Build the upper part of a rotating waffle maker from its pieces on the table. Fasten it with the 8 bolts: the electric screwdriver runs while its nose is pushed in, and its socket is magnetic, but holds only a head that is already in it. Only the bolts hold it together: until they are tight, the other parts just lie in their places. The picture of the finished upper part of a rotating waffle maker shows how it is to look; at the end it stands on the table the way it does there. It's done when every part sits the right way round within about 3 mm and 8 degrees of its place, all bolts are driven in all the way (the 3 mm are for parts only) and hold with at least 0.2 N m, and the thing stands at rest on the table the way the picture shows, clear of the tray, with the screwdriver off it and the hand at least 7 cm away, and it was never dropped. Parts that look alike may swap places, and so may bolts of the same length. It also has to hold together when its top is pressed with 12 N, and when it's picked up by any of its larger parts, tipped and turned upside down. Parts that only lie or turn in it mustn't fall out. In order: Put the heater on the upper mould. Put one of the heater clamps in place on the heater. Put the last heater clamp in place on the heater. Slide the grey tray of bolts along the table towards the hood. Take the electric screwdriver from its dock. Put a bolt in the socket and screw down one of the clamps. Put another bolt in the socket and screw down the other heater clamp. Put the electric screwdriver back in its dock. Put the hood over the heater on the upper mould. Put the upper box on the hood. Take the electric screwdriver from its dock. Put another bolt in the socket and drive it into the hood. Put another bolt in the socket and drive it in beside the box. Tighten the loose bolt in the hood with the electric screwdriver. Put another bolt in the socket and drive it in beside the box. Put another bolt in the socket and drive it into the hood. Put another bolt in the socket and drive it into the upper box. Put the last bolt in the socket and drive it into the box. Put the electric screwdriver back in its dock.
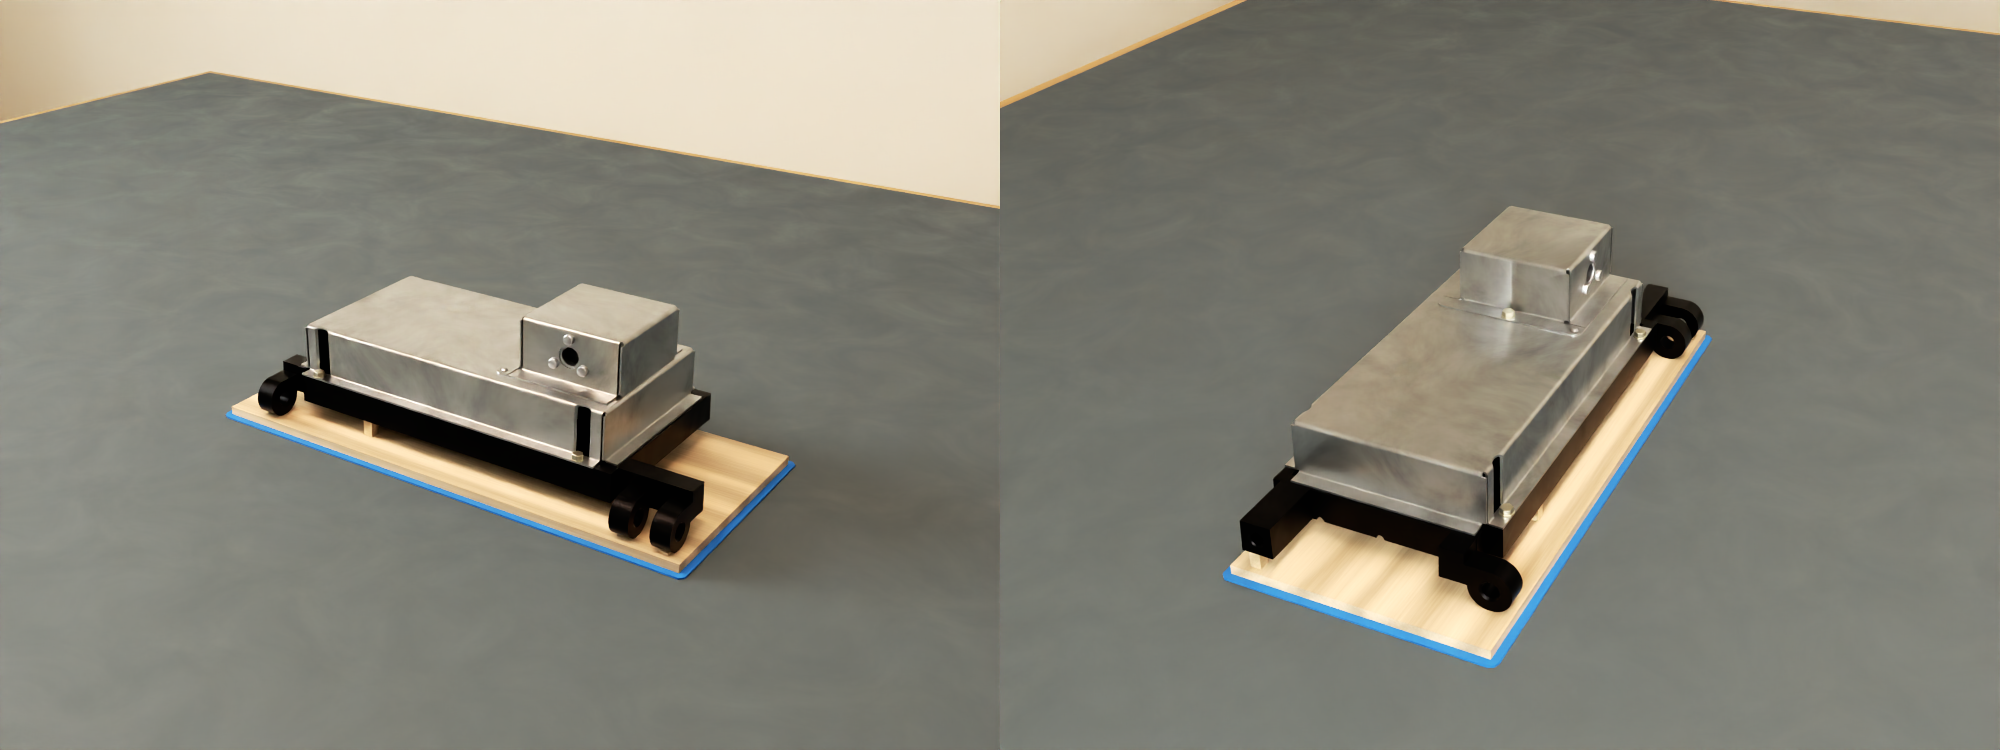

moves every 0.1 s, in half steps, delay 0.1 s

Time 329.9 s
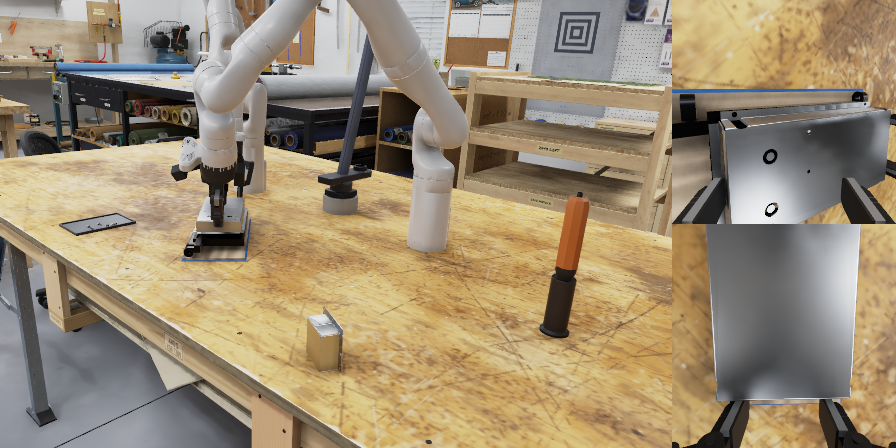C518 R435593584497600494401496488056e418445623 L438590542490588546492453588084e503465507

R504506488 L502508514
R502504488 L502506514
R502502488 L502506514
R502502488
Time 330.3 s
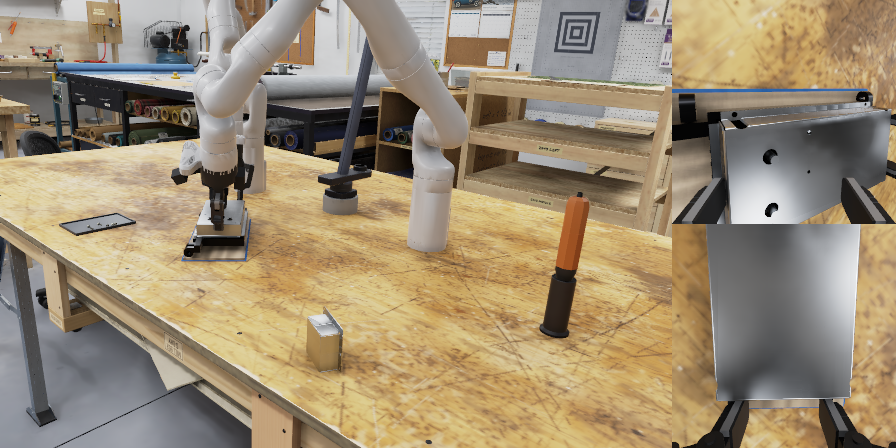C518 R435595584497600494401496488056e418446622 L438592542490588546492453588084e502466507

L499504513
R502498488
R502498488 L500502511
R502500490
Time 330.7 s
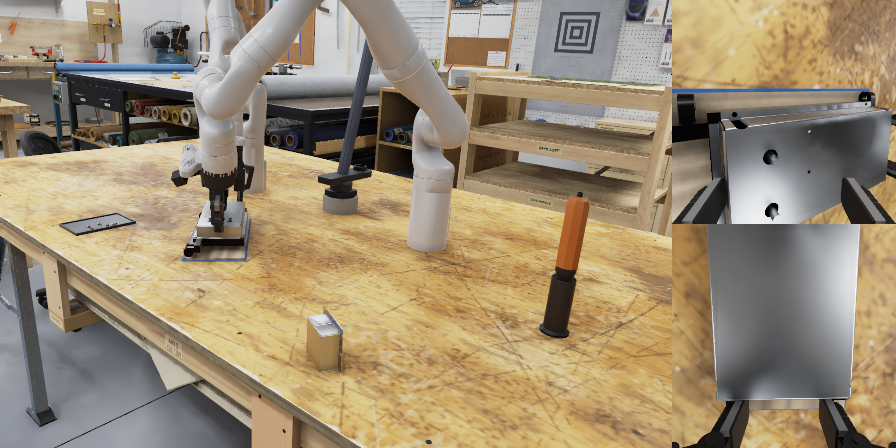C518 R435595584497600494401496488056e419446621 L438593543490588546492453588084e502467507

R503498492 L501502508
R501498493 L500502506
R501498493
R501496493 L500500506
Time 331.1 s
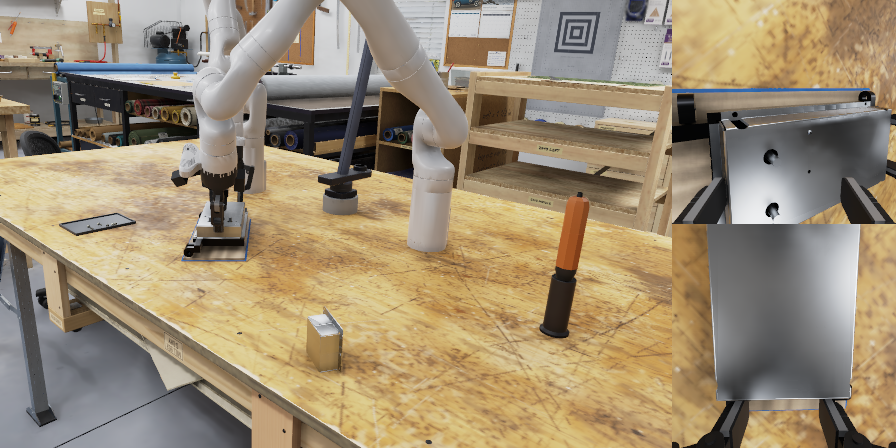C518 R435596584497600494401496488056e419446621 L438593542491588547493453588084e502467506

hold
L500500506503500501500
hold
hold
hold
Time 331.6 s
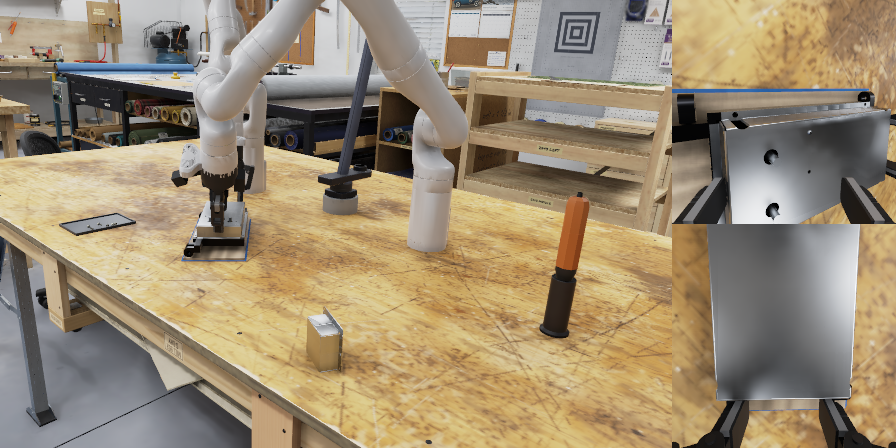C518 R435595584497600494401496488056e419446621 L438593542490588547493452588084e502467506

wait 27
R501498497 L500502504
R501500502 L501504497
R499500507 L501504493
R498500512 L502502488
R500498511 L501498491
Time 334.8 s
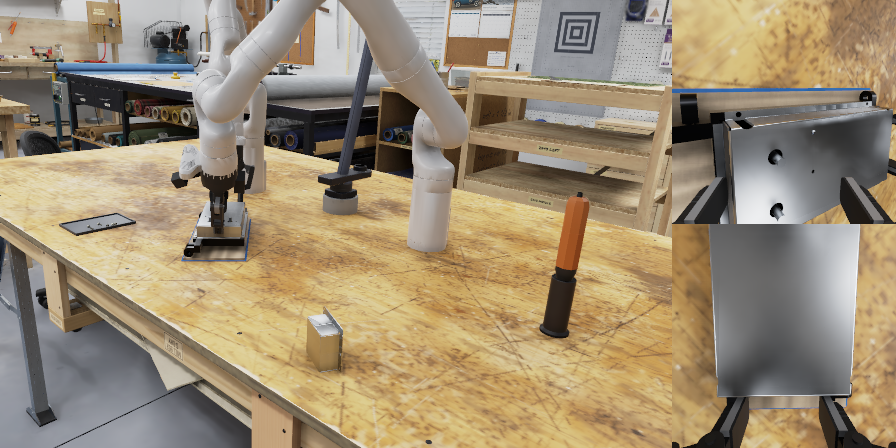C518 R435595585497600493401496488056e419446622 L439593542490587548493452587083e502468505

hold
L502500499
hold
hold
hold
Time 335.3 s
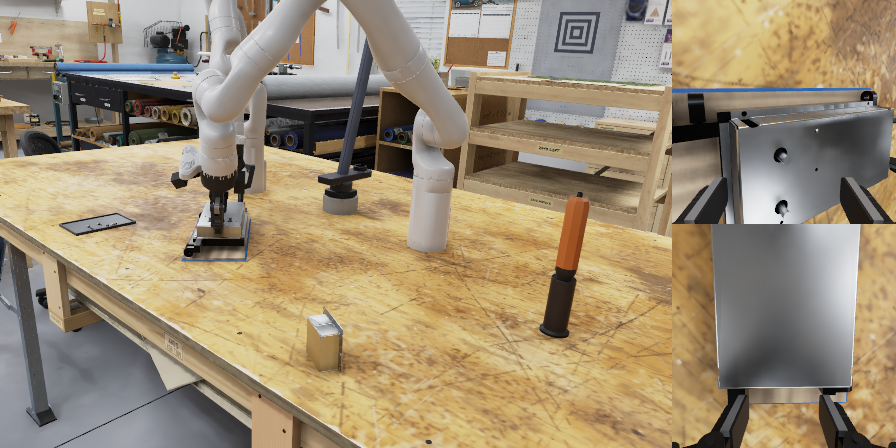C518 R435595586497600493401496488056e420445623 L439593541490587548493452587083e502468504

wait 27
R500494500 L500494500
R498478501 L500478500
R492460501500504500500 L501462493499498498497
R475446508501518497500 L515452472498490494500
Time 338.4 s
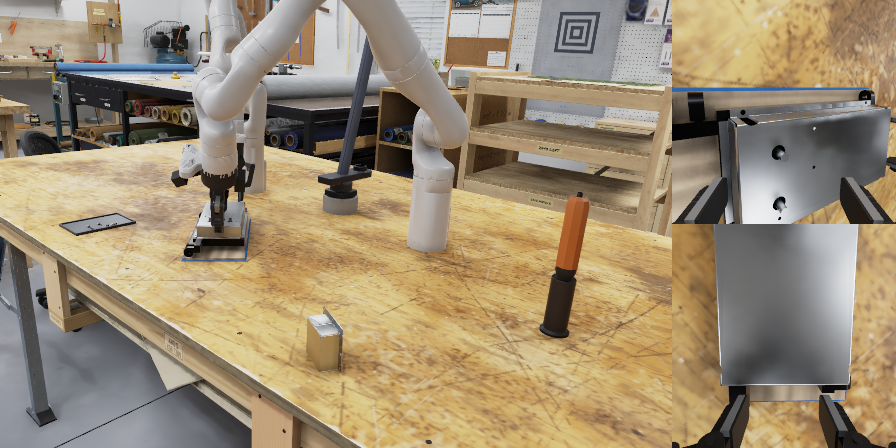C518 R435592586497600493401496488056e419443628 L439590541490587548493452587083e504465506

R454444519503532497500 L529454449495480489488
R430452529502546495500 L541468427493470483500
R415464535502556495500 L547482420493466479492
R408470538504562494500 L551490409493462479500
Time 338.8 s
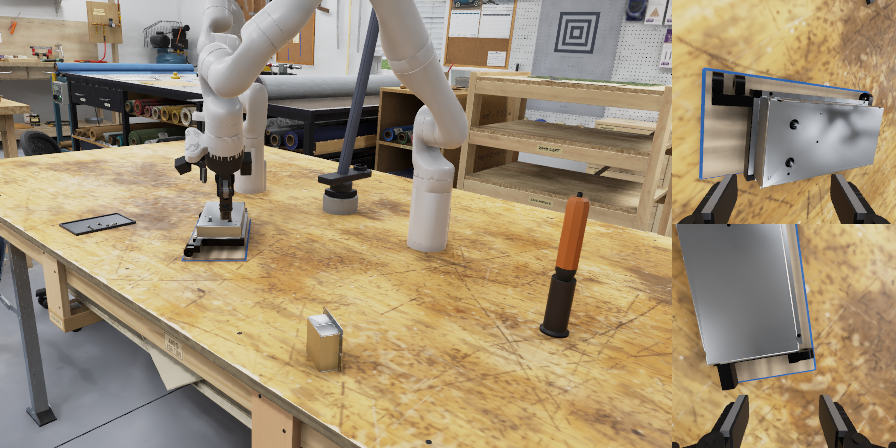C518 R426582590497600494400498509056e417439640 L444582531491590543478456587071e510459509

R408470538505562496500 L549492410492462482493
R408470538505560496500 L551494409490462482500
R411470537503558497500 L552494411490462482492
R417472534503556497500 L551492409490462482500
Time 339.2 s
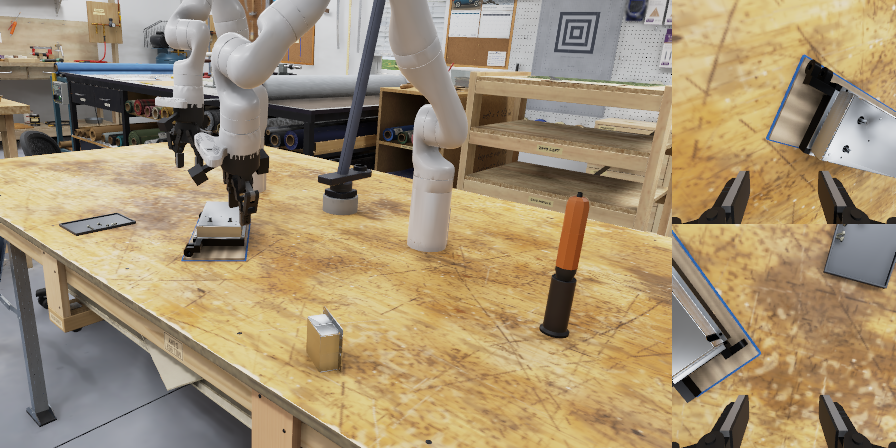C518 R404575598499600497417500556056e417436653 L457580509492593535445467576049e517455509

R428476530504548498500 L550490408490460482492
R448484521504534500500 L549492410489460485500
R469490513503520501500 L550494412489460485493
R485496506502510499500 L549492408490460487500
